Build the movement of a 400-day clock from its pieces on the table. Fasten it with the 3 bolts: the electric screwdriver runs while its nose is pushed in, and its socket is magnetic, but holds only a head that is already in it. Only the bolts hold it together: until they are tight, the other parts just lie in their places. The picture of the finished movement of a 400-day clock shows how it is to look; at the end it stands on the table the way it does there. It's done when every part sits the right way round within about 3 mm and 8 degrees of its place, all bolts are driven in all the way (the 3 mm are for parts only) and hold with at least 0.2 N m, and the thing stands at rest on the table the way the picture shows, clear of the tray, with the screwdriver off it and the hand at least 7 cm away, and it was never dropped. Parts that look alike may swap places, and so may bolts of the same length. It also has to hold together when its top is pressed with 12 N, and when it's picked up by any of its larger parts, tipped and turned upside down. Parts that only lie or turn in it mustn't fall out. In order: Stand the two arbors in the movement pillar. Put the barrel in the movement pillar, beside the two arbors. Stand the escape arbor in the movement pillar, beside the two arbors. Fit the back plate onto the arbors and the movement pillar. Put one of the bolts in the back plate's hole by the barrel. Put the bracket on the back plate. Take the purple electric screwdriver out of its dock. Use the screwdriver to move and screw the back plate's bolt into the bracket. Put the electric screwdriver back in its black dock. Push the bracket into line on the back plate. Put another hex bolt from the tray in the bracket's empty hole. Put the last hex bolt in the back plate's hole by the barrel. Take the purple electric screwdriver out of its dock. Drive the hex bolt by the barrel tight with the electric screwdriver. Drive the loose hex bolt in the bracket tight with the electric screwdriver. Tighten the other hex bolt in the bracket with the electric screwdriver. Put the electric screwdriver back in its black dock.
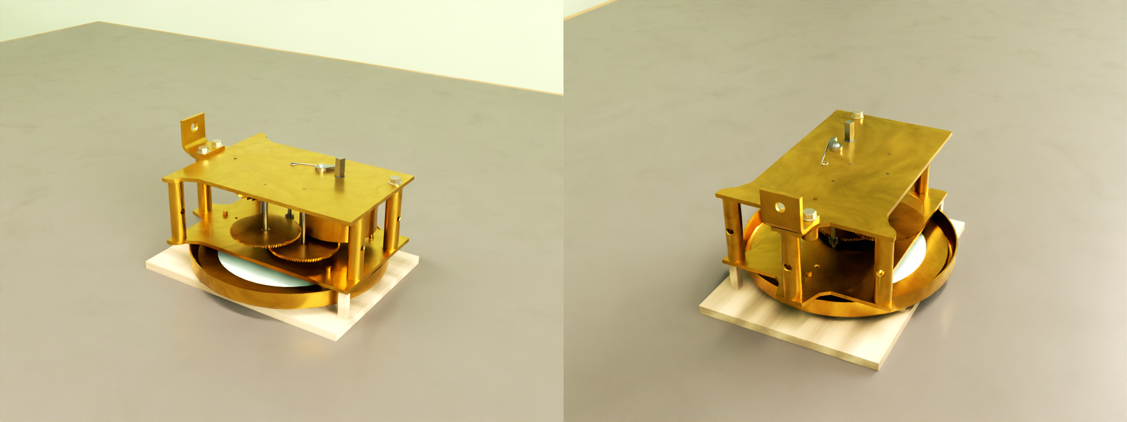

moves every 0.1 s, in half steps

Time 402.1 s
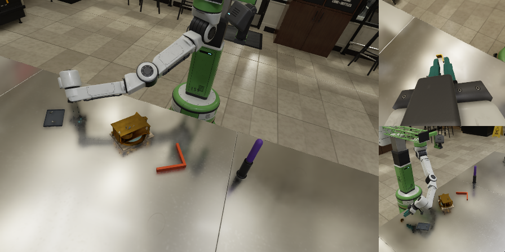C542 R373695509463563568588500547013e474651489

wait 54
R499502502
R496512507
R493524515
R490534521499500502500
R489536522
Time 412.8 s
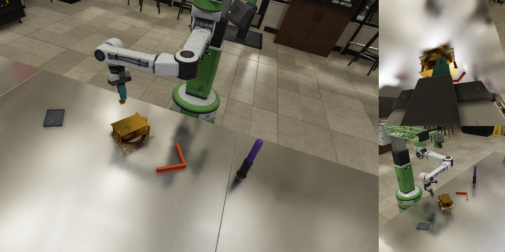C542 R452678473523595479579494562002e515610456

R608488447461496475500e520404501
R603494446463496476500e513424506
R587500453467496480500e499436510
R569514464473496482500
R544524479483498489500
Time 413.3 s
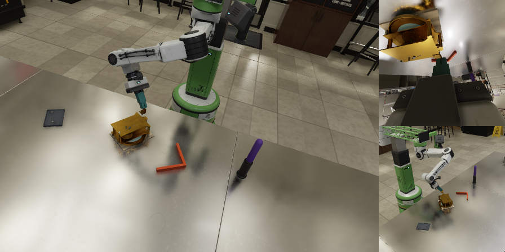C542 R475678461539580455576500565002e518593457

R518524491e492510501
R504518498
hold
hold
R499500502
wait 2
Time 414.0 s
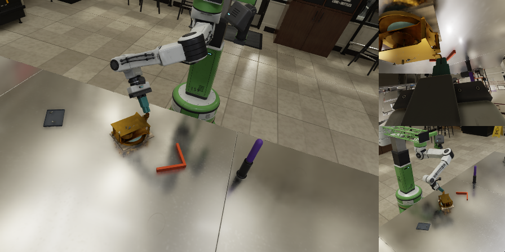C542 R479682459542576451576500565002e517594457

hold
hold
hold
R500498500498500499500
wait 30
R500502503
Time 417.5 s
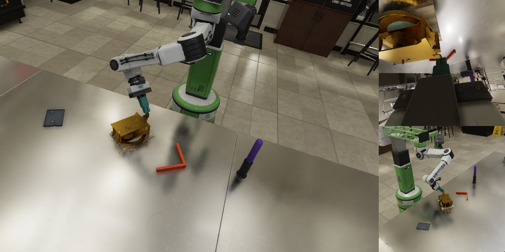C542 R479682459543576451576500565002e516594457

R499508504497500503500
R499514504495500506500
R499514507495500506500
R500510506495500503500
R500506503
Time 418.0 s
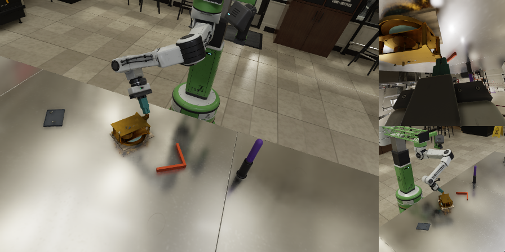C542 R479685461540575448575506565002e515596457

R502504501
R500504500
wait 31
R502504501
hold
hold
hold
hold
hold
hold
hold
hold
R500504500
R500502500
R500500500
R500498500
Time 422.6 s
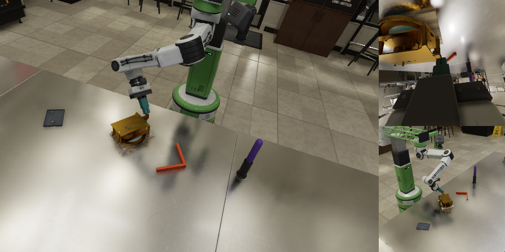C542 R479685461540575447575506565002e515597457

hold
hold
R502500501
hold
hold
R500502500
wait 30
R500498500
hold
hold
hold
hold
R500500500
R500502500
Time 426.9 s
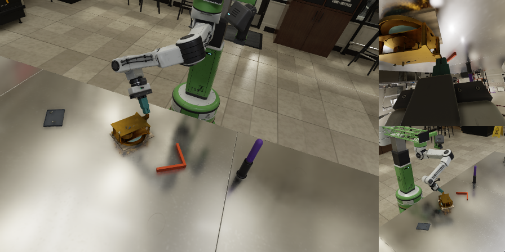C542 R479685461540575448575505565002e515597457

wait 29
R500498500
hold
hold
R501498498
hold
R500500500
hold
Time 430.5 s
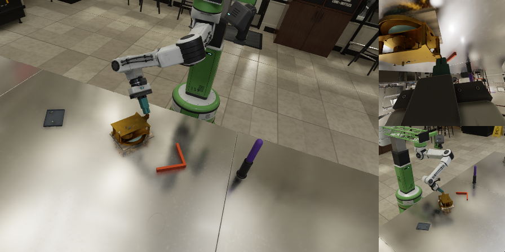C542 R479685461540575448575505565002e516596457

R502502501
hold
R500500500
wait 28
R500500500497500500514
R500500500497500500510
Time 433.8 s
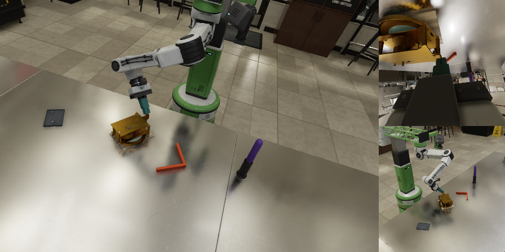C542 R479685461540575447575506565002e515597457

R500500500500500500500
hold
hold
hold
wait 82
R500494500
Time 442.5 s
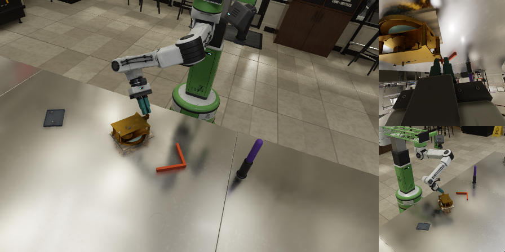C542 R479685460540575447575506565012e515597457

R502486501
R500474503
R499464502
R499462502e505468504
R502472501
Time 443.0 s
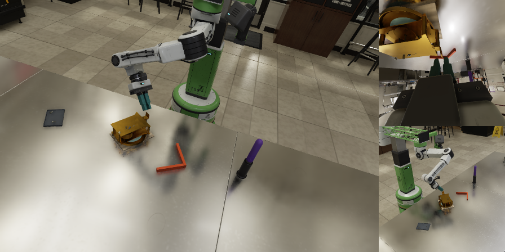C542 R479679461540575447575506565012e517592458

R500482500
hold
R500498500
hold
hold
hold
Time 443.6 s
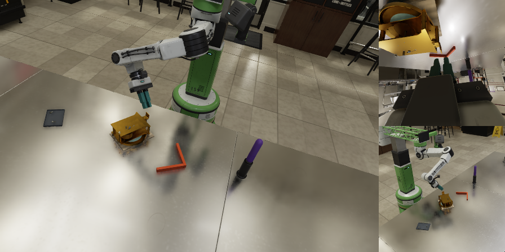C542 R479677461540575447575506565012e517590458

Re507512498
Re519536490
Re527556486
Re529562488
Re526564491
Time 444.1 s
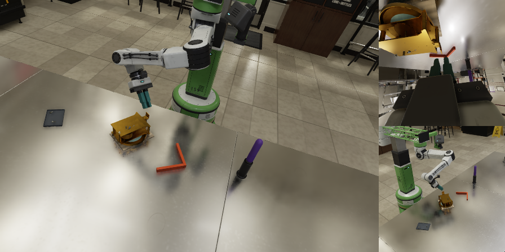C542 R479677461540575447575506565012e522600456

Re524560494
hold
hold
hold
hold
hold
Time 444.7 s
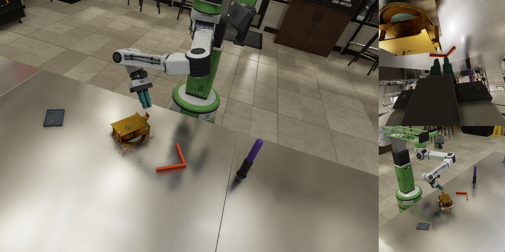C542 R479677461540575447575506565012e525608455

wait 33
R500498500
R500494500
R500484500
R502472501e500472500
R502460501e500456500
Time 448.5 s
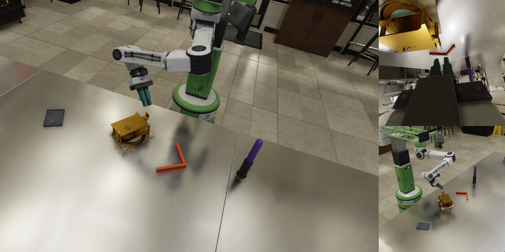C542 R479672461540575447575506565012e525605455

R500452500e498448499
R500446500e498444499
R500436500e498436499
R500430500e500430500
R500428500e498428499
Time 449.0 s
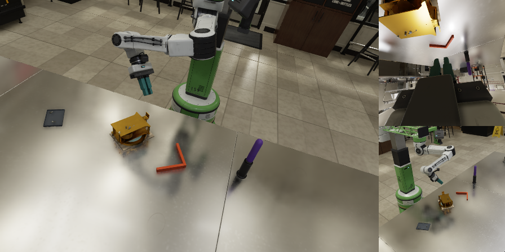C542 R479656461540575447575506565012e525589455

R500426500e500428497
R500426500e500428497
R500430500e498430496
R500436500e497436495
R500444500e498444493
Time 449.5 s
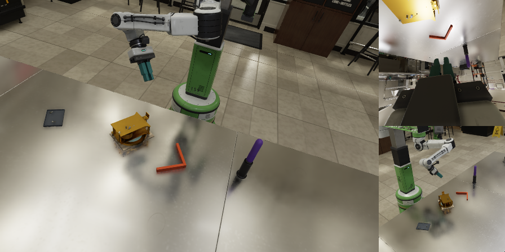C542 R479638461540575447575506565012e525570456

R502450501e496450492
R500460500e496460492
R500472500e496472492
R500484500
hold
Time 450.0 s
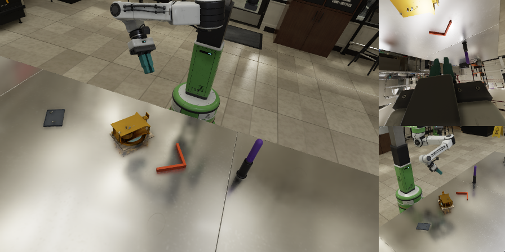C542 R479630461540575447575506565012e525561456

hold
hold
hold
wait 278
B501499500
B506495500
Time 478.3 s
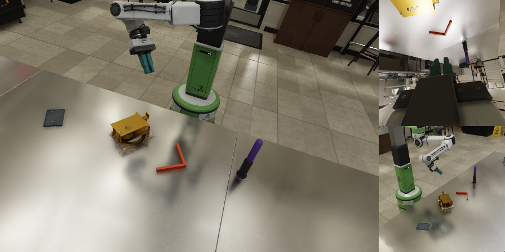C542 R479630461540575447575506565012e525561456

B513489500
B521483500
B526478500
B529476500
B530475500
